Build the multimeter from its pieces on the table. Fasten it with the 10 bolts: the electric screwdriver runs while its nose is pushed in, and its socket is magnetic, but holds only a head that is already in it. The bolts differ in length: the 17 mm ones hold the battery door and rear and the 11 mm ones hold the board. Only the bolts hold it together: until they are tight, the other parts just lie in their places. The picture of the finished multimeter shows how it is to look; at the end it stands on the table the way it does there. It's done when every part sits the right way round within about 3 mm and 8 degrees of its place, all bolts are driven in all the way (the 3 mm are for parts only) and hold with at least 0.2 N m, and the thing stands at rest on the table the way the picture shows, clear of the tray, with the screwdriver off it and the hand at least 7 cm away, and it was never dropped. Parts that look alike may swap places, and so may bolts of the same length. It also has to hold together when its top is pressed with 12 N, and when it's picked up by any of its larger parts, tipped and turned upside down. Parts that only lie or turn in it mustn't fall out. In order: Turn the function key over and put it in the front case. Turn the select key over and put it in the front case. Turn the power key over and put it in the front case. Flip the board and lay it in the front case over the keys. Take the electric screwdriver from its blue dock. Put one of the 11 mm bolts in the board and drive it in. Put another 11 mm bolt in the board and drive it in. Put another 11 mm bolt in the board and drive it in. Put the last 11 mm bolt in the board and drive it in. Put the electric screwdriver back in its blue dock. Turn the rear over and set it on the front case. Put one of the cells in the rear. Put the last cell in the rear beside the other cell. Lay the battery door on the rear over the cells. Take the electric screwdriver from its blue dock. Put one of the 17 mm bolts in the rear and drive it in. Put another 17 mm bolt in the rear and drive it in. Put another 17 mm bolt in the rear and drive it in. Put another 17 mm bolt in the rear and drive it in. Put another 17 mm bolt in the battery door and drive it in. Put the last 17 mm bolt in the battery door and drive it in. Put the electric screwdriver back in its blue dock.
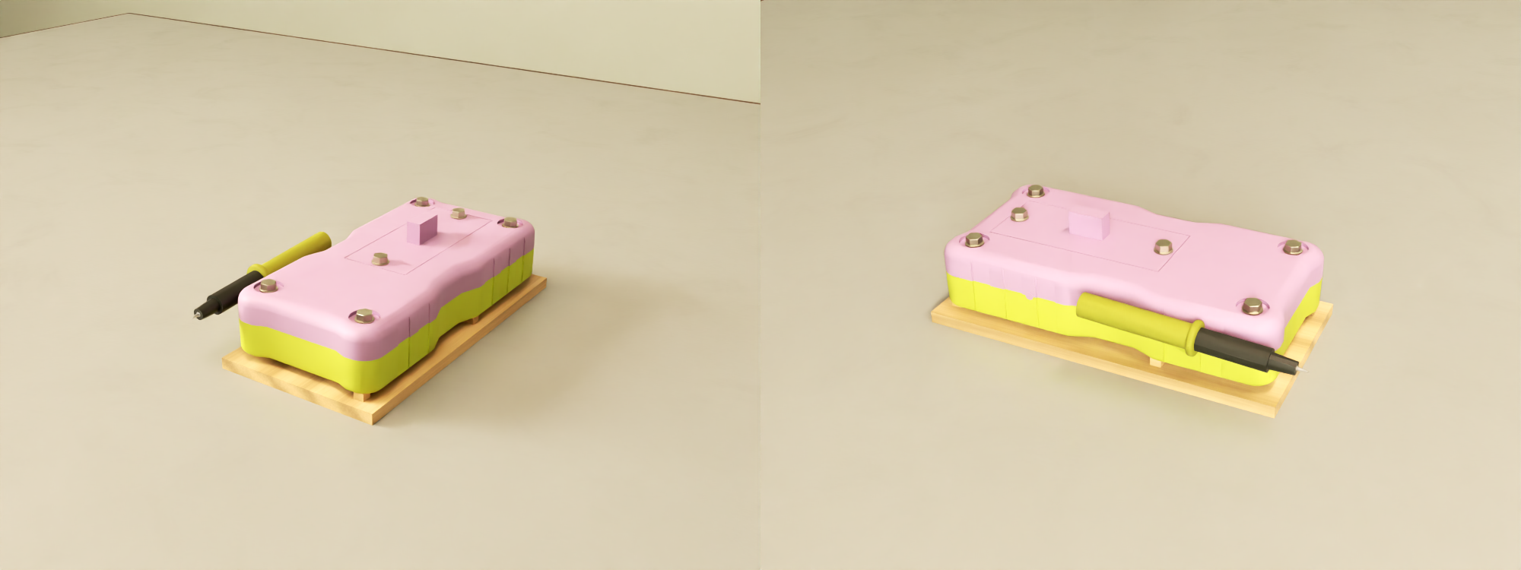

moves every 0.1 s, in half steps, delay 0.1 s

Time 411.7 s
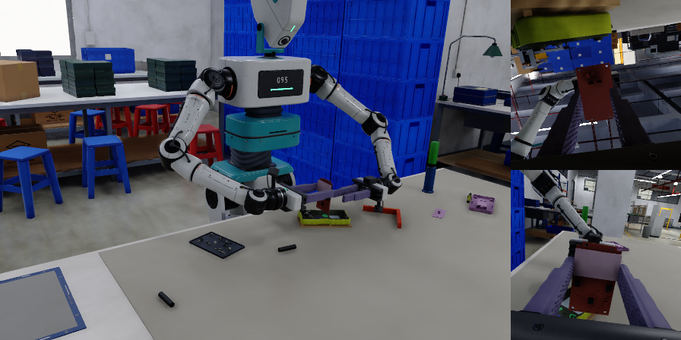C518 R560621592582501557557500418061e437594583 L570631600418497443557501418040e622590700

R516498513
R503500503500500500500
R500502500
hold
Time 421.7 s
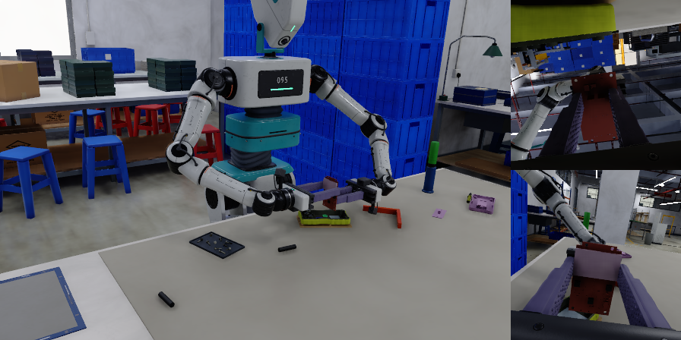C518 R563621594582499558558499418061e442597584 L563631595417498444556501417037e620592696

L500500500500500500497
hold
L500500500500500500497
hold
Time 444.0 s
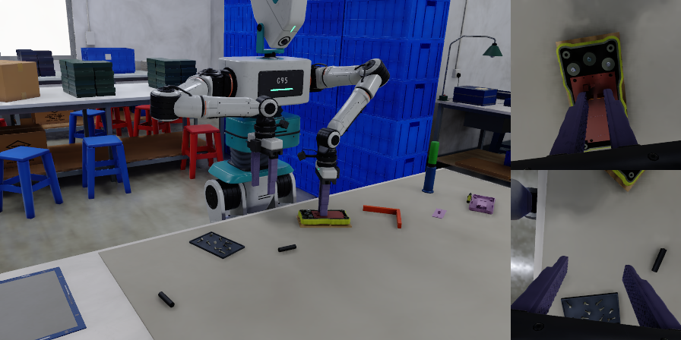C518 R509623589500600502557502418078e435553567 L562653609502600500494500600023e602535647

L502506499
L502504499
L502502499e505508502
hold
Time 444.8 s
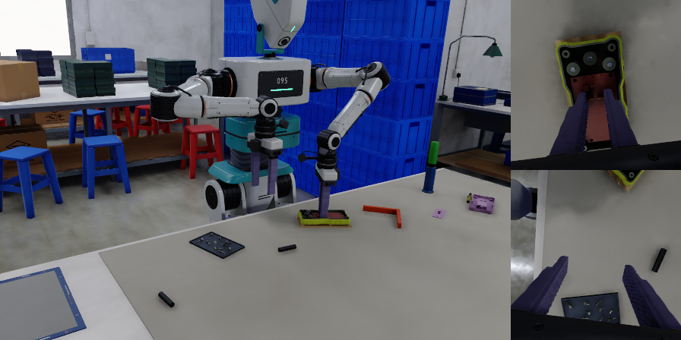C518 R509623589500600502557502418078e435553567 L562654609501600500493500600023e603537647

hold
hold
hold
hold
hold
hold
hold
hold
hold
hold
hold
hold
hold
hold
hold
hold
hold
hold
hold
hold
hold
hold
hold
hold
hold
hold
hold
hold
hold
hold
hold
hold
hold
hold
hold
hold
hold
hold
hold
hold
hold
hold
hold
hold
hold
hold
hold
hold
hold
hold
hold
hold
hold
hold
hold
hold
hold
hold
hold
hold
hold
hold
hold
hold
hold
hold
hold
hold
hold
hold
hold
hold
hold
hold
hold
hold
hold
hold
hold
hold
hold
hold
hold
hold
hold
hold
hold
hold
hold
hold
hold
hold
hold
hold
hold
hold
hold
hold
hold
hold
hold
hold
hold
hold
hold
hold
hold
L503502501499502498500
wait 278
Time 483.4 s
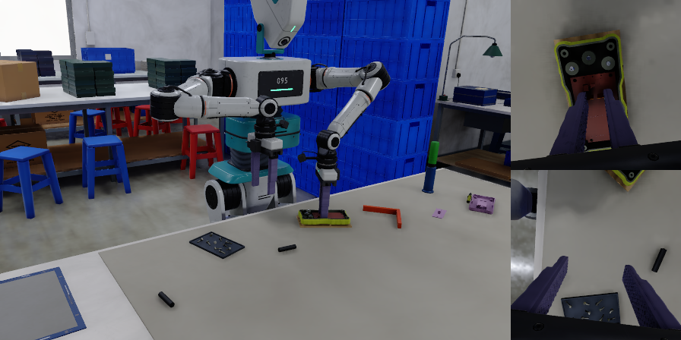C518 R509623589500600502557502418078e435553567 L562654609502600500494500600023e603537647

hold
hold
hold
hold
hold
hold
hold
hold
hold
hold
hold
hold
hold
hold
hold
hold
hold
hold
hold
hold
hold
hold
hold
hold
hold
hold
L497500499
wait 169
L500500500500500500509
hold
hold
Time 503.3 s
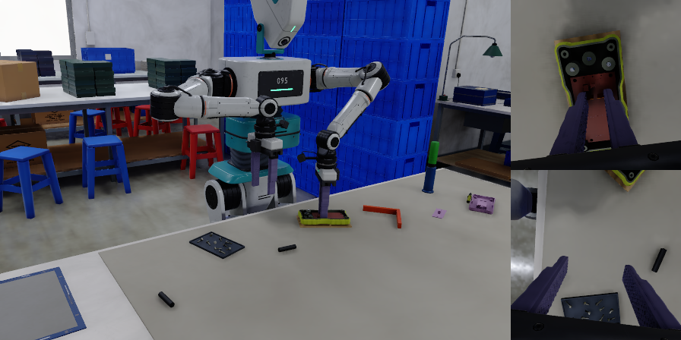C518 R509623589500600502557502418078e435553567 L562654609502600500494500600023e603537647

hold
hold
hold
L500498500
L500490500
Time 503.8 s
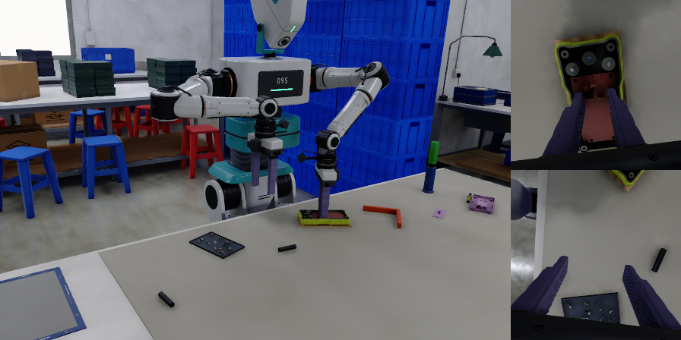C518 R509623589500600502557502418078e435553567 L562654609502600500494500600032e603537647

L500478500
L500464500
L501458502
L503464501
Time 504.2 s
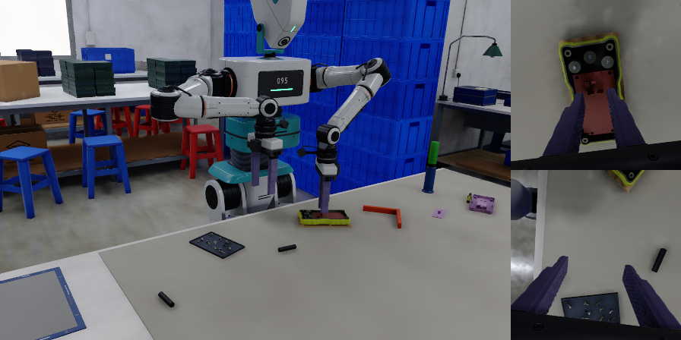C518 R509623589500600502557502418078e435553567 L562648609502600500494500600032e604534648

L500474500
hold
L500498500
hold
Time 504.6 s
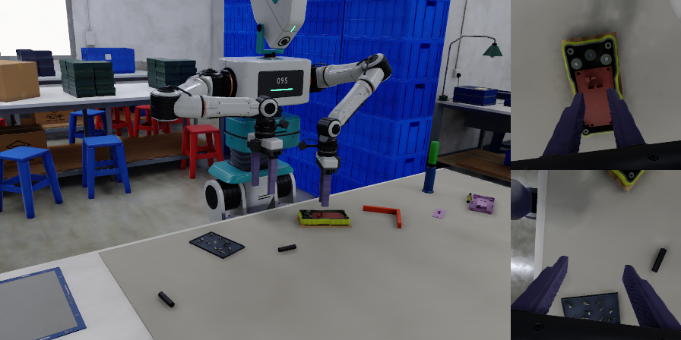C518 R509623589500600502557502418078e435553567 L562643609502600500494500600032e605530649

hold
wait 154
L506498504500504500532
L520492514500512500500
L539484526500524500500
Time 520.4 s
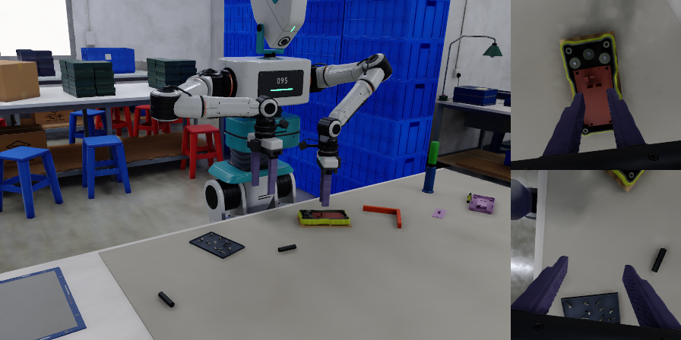C518 R509623589500600502557502418078e435553567 L563643610502600500497500600032e605530650

L560478542500538500500
L577474552500546500500e570488579
L583472557501550502500
L583470557501550502500e570508602
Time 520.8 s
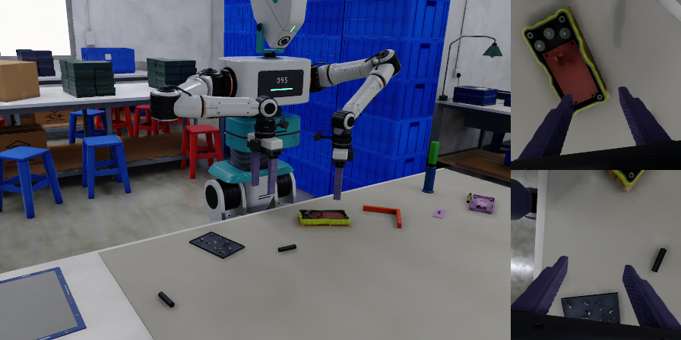C518 R509623589500600502557502418078e435553567 L577638619502600499526501597064e616527662

L580470555502550499500e561514606
L581472557501550497500e549518608
L582470555501550497500
L583470557502550499500e528514609
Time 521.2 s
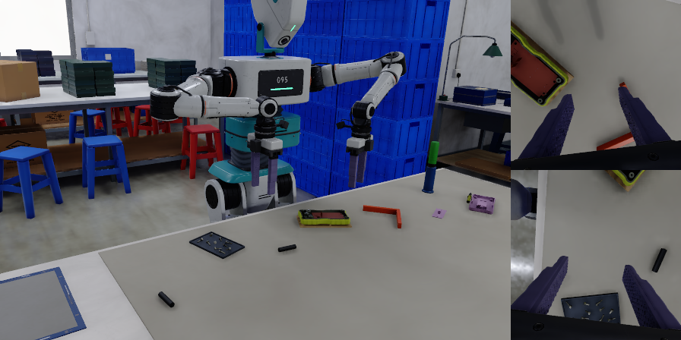C518 R509623589500600502557502418078e435552567 L595631631501600498561501580064e630529686

L581470557502550499500e520526612
L581472557502550499500
L583470557502550499500
L583470557502550499500
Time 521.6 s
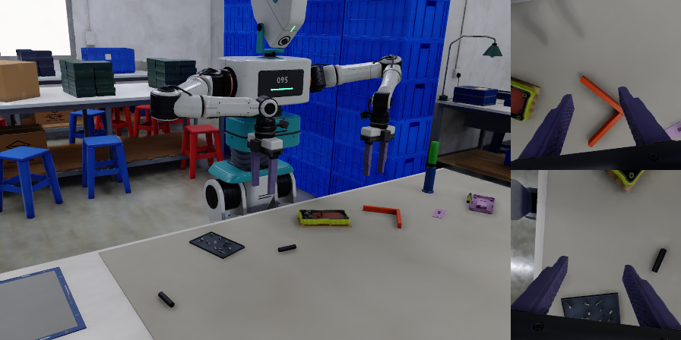C518 R509623589500600502557502418078e435552567 L613625643501600498586501551064e635534710

L583470557502550499500
L585470556502550499500
L582470555501550497500
L582468555501550497500
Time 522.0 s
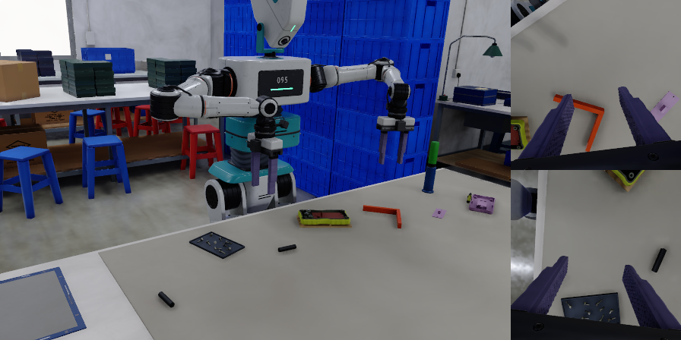C518 R509623589500600502557502418078e435552567 L631618655500600498599501516064e633538729

L583468557502550499500
L583470557502552499500
L584470554502552499500
L584470554502550499500
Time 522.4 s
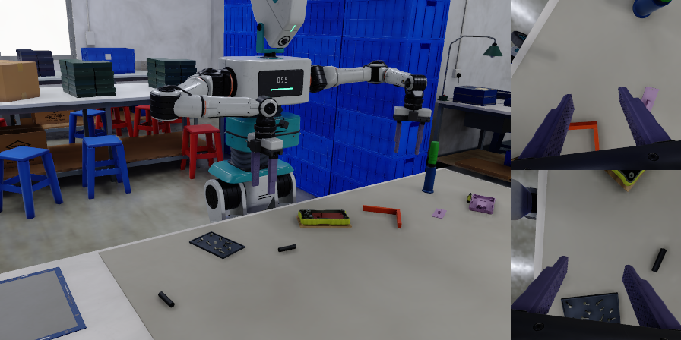C518 R509623589500600502557502418078e435552567 L649611667499600498597500477064e629542741

L583470552499550498500
L584470554499550498500
L585470556501550497500
L582472555501550497500
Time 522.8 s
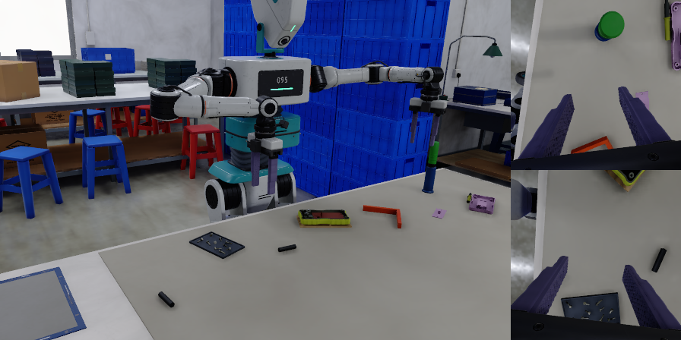C518 R509623589500600502557502418078e435552567 L667604679498600497582500443064e627543744

L578476554501548497500e505484490
L568482550503542497500
L543496535503526497500
L518508521501512497500
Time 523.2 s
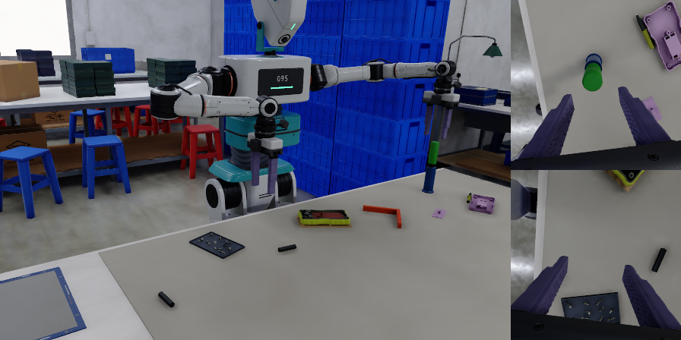C518 R509623589500600502557502418078e435552567 L681600691498600498559500419064e628541743

L507506508
hold
hold
hold
